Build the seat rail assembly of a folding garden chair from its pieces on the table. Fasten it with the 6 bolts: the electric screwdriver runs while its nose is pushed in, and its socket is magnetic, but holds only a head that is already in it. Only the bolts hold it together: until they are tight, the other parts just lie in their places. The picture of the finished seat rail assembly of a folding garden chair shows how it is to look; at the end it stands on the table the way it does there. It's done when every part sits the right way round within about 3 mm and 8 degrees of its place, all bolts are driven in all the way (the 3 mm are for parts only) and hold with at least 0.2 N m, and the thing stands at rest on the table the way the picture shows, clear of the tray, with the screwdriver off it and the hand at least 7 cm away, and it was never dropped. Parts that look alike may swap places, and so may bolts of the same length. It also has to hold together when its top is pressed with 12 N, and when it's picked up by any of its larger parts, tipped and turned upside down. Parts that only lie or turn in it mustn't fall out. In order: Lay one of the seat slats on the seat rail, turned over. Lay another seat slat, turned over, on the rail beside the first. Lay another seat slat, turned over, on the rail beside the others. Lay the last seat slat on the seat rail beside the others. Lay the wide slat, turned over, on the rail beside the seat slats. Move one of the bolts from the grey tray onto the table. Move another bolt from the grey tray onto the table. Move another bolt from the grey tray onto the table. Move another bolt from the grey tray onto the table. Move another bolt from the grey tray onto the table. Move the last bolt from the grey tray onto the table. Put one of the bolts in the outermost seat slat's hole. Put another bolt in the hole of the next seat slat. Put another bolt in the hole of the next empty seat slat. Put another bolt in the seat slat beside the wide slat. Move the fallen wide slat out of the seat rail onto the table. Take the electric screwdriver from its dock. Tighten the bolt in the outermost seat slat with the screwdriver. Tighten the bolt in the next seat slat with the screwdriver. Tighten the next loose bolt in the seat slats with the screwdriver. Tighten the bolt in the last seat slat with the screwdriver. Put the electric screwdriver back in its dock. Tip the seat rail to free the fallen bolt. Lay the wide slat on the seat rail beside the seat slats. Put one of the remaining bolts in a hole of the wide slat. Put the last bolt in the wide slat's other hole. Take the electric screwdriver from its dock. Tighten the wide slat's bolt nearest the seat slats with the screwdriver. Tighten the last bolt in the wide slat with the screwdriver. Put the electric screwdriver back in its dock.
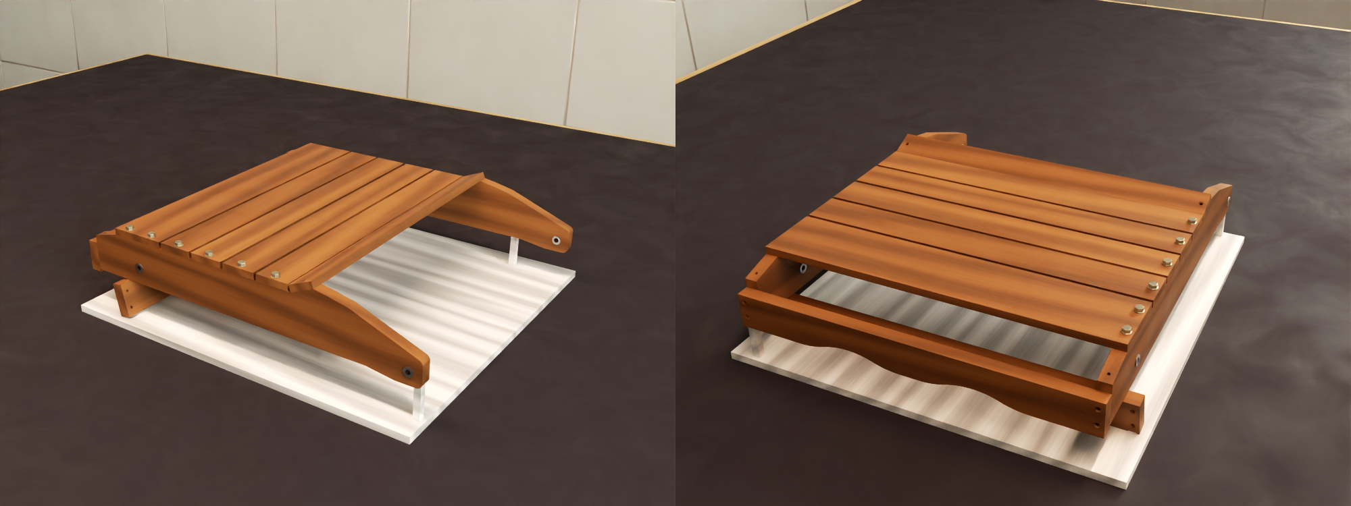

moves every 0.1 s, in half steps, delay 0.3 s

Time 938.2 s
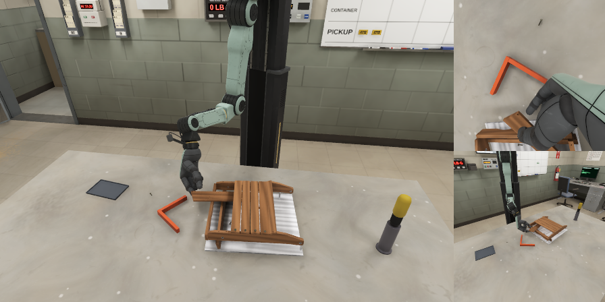C532 R471671455543531415462591515016t519532648i520580650m508552590r486548579e508633572

R505504494
hold
hold
hold
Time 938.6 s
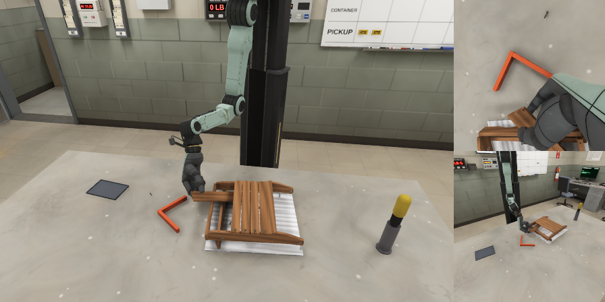C532 R473672451543531415462591514016t519532648i520580650m508552590r486548579e507633570

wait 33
Rt500504500i500496500
Rt500505500i501494500
Rt500505500i501494500
Rt500504500i501494500
Rt500503500i501495500
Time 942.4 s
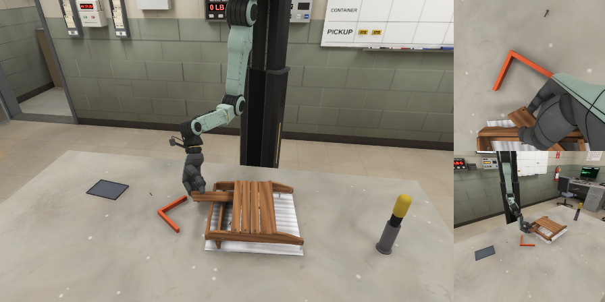C532 R474673451543531415462591514013t520533649i520578650m508552590r486548579e507633570

Rt500504500i501494500
Rt500504500i501495500
Rt500504500i500495500
Rt500504500i500494500
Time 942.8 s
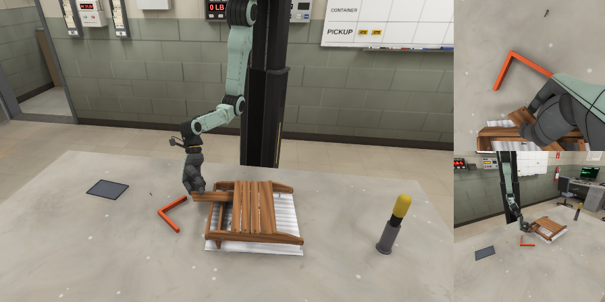C532 R474673451543531415462591514005t520538649i522572650m508552590r486548579e507633570

Rt499504500
Rt500504500
Rt500501500i501496499
Rt501503499i501495498m500500498r500500498
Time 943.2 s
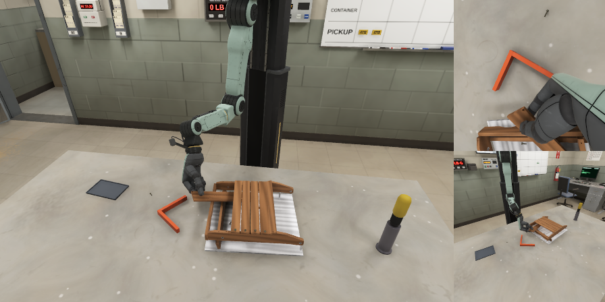C532 R474673451543531415462591514000t520543649i522565651m508552590r486548579e507633570

Ri501495498m500500496r500501497
Rt500503499
Rm500500497r500501498
Rr500500498
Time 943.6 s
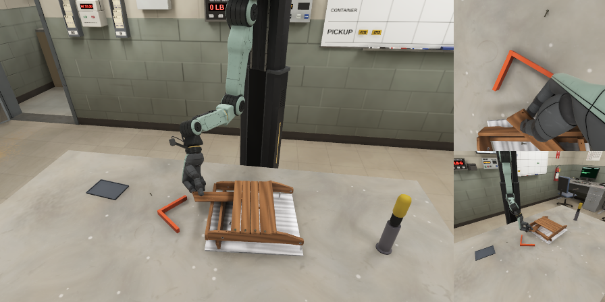C532 R474673451543531415462591514000t520545649i523561650m508553588r486548578e507633570

hold
Rm500500499
hold
hold
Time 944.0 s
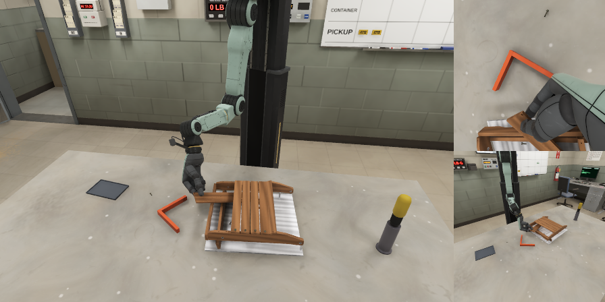C532 R474673451543531415462591514000t519545648i523562650m508553585r486549575e507633570

hold
R496496499
R490492497
R481490492498498499500
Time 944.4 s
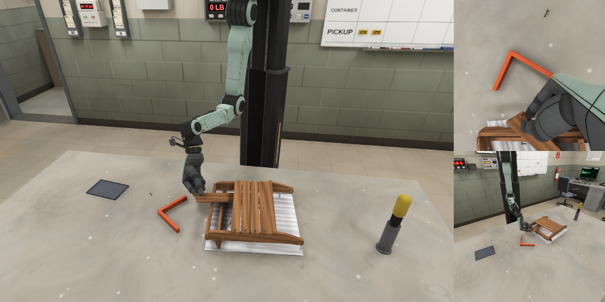C532 R474673451543531415462591514000t519546648i523561650m508553584r486549575e507633570

R475490490
R468488489498500499500
R465490490497500498500
R462488490496500499500
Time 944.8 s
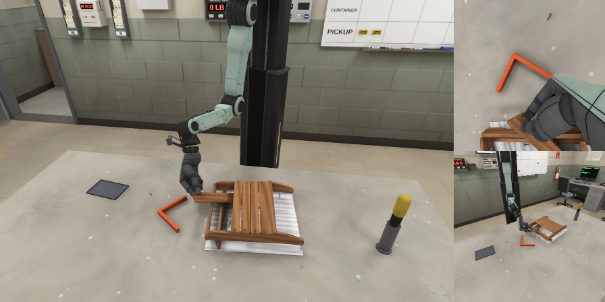C532 R471672450543531415462591514000t519545648i523561650m508553584r486549575e506632569

R459488493496502499500i500498500
R454488499494508498500i500497500
R452488505493512499500
R453482514492512504500
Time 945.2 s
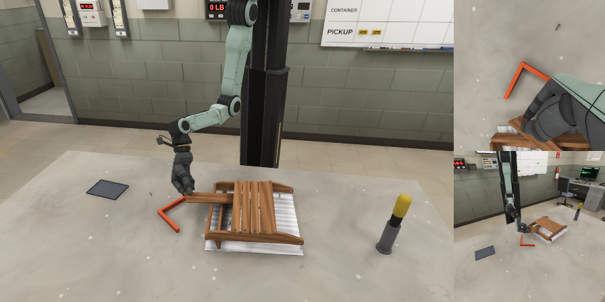C532 R463669448544528415463592511000t519545648i523561650m508553584r486549575e502631565

R455472518491512508500
R465462521493508515500i500499500
R477450525495504522500
R487442526497502526500
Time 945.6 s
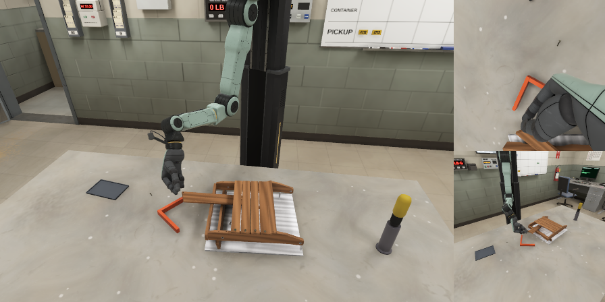C532 R452665449537523410463593509000t519546648i523559649m508553584r486549575e499631565

R498440524500500528500
R509438520503500531500
R522440517508498532500
R533442513511498532500
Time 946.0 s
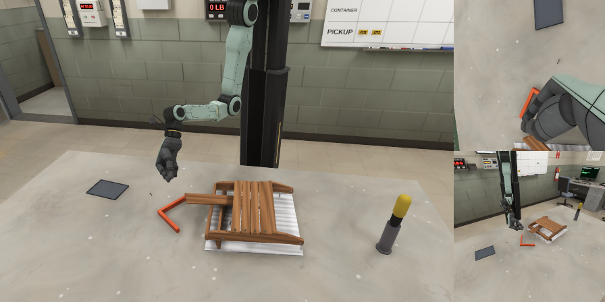C532 R447655454531525408450586507000t519546648i523560650m508553584r486549575e502632569

R540446511512498530500
R544446509515498530500
R548448507516500528500
R552452503516502528500
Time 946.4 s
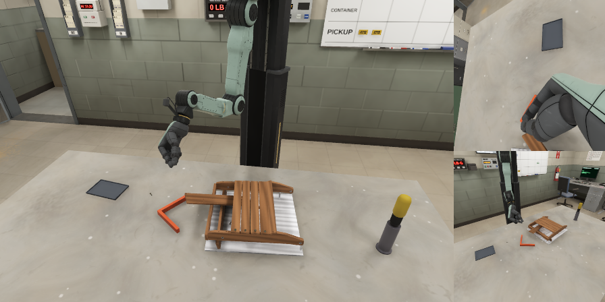C532 R450642458524537410431571511000t519546648i523560650m508553584r486549575e507633572

R553452501519504528500
R543452501518504525500
R527450501518502522500
R506462515516498515500
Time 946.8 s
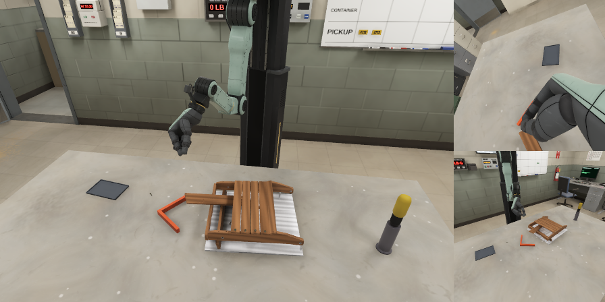C532 R461631461511554416416549521000t519546648i523560650m508553584r486549575e510633571

R485480532512498510500
R475504547506498505500
R473522556
R474530561
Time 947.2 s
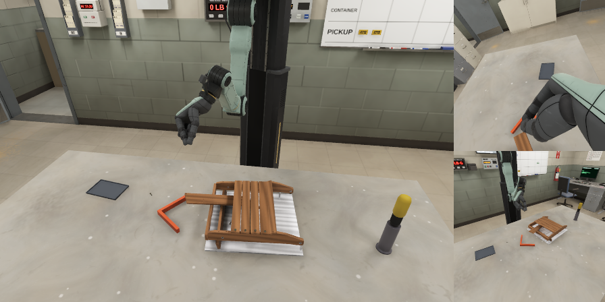C532 R465622464501565424410533527000t519546648i523560650m508553584r486549575e511632564

R476532562
R475536557501500498500
R471538549500500497500
R467540535497502490500
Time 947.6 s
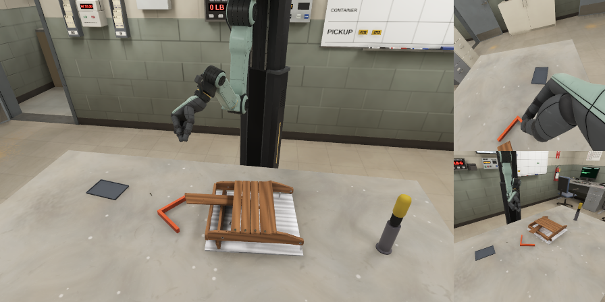C532 R459627477501566425409532526000t519546648i523560650m508553584r486549575e512634574

R463542521495502483500
R453542517493500477500
R443540516491500473500
R438540520491502470500
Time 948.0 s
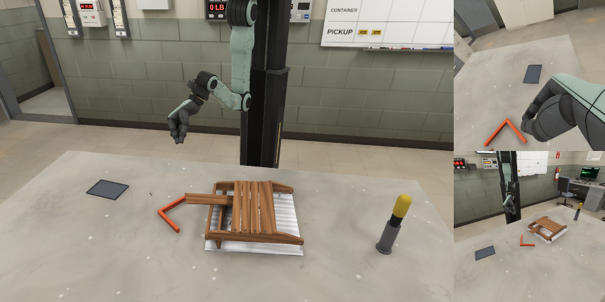C532 R452635486505565424411538526000t519546648i523560650m508553584r486549575e516635585

R440544521491502467500
R441548519491500467500
R444552519492500468500
R448554517494504469500
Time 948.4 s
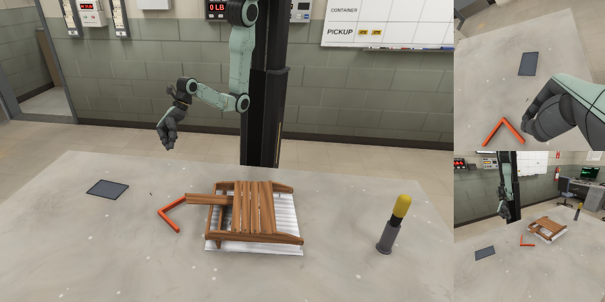C532 R440644490519556420422558523000t519546648i523560650m508553584r486549575e513634583

R452556515498506470500
R456558513503506474500
R461558510505506478500
R468558508508508481500
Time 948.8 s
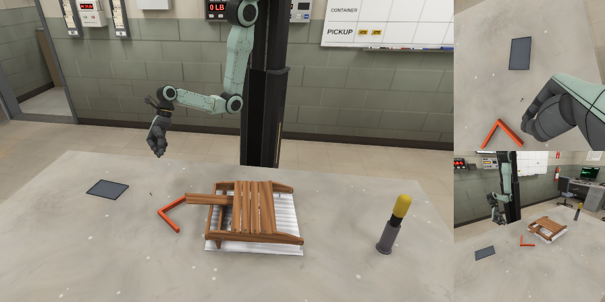C532 R429655493531544416440578519000t519546648i523560650m508553584r486549575e504633579

R473556509512508482500
R478552508514508486500
R483548505516508490500
R489542501519506492500
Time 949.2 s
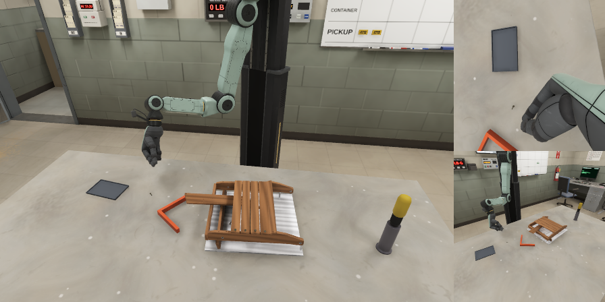C532 R421668496535541416455586524000t519546648i523560650m508553584r486549575e495631576

R490534500519504495500
R494528501517504495500
R494524501514504496500
R496520502511502496500
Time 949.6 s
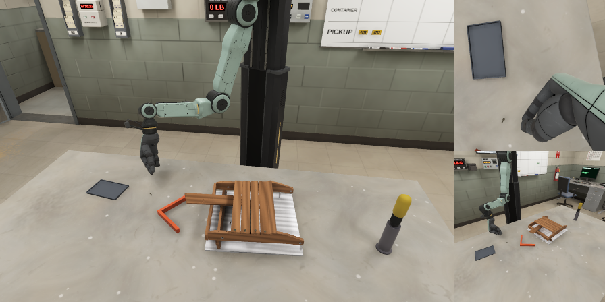C532 R417679497535549420464586537000t519546648i523560650m508553584r486549575e488629572

R494516501508500496500
R497510500505500497500
hold
R500500500
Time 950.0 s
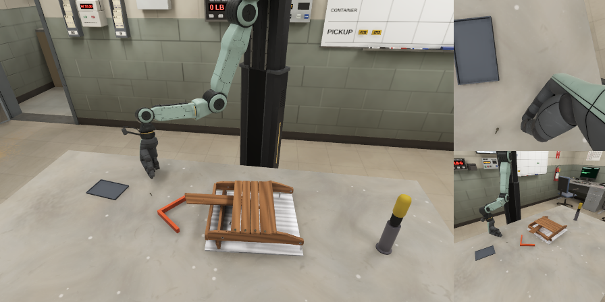C532 R416684497535554424468583545000t519546648i523560650m508553584r486549575e485628569

hold
hold
hold
hold
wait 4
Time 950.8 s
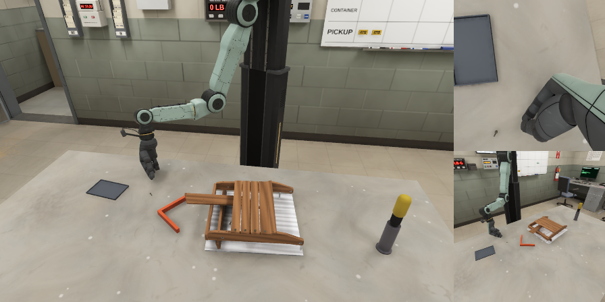C532 R416685497536555425469583546000t519546648i523560650m508553584r486549575e483627568

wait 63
R500488500t500496501i499506502m500500501r500500501
R500470500t500482501i498520503m500500503r500500503
R502444497499494504500t500471501i497531502m500500505r500499504
R506424489498486506500t500473500i497531499r500499504
R512434479497472510500i498523497
R518458471495458516500i499511497m500500501
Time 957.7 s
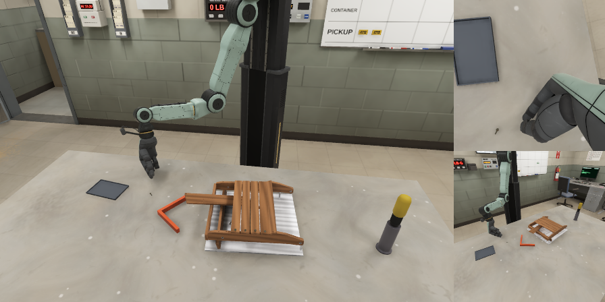C532 R416682497535555425469583547000t519541649i522566651m508552585r486549576e483627568

R521476468492452519500
R522484466492452519500
R523486465492452519500
R522486466492452519500
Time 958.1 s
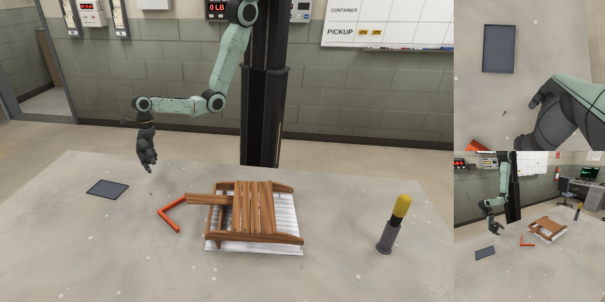C532 R419669493545557432453580537042t519514649i519598650m508553589r486548580e483626566

R523486468492454519500
R523486468492454519500
R525486466492452519500
R525484466494452521500
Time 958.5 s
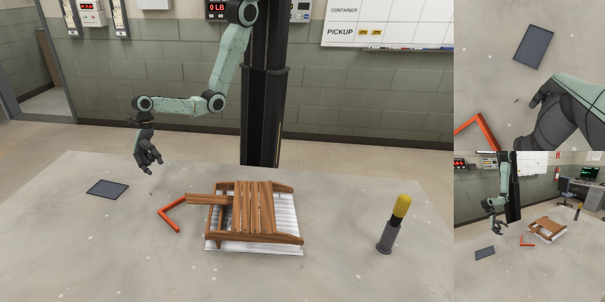C532 R424666487559562448432573510043t519514649i519598649m508552589r486548580e483626563

R525484466494454521500
R525484466492454519500
R526484467492452519500
R526484467492454519500
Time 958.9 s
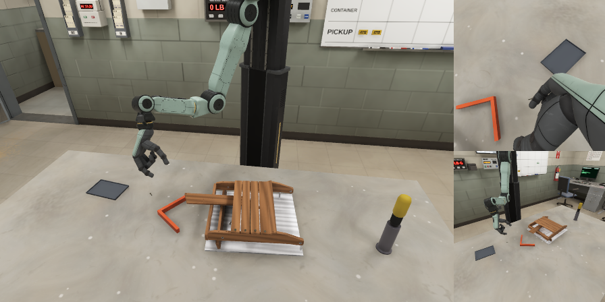C532 R430663480564569468424561479043t519514649i519598649m508552589r486548580e483625560

R526484467492454519500
R528484468494452521500
R528486468494454521500
R529484467492454519500
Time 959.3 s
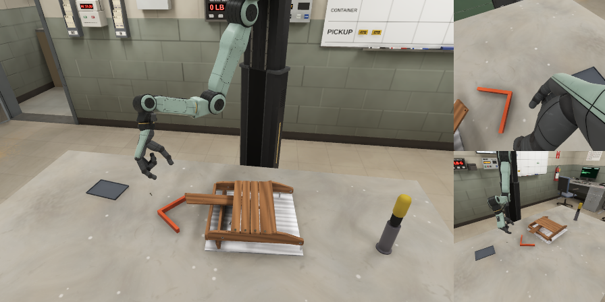C532 R435660474561578487428547449043t519514649i519598649m508552589r486548580e483623556

R528484468492452519500
R529484470492452519500
R532486469493454518500
R531486468492454519500
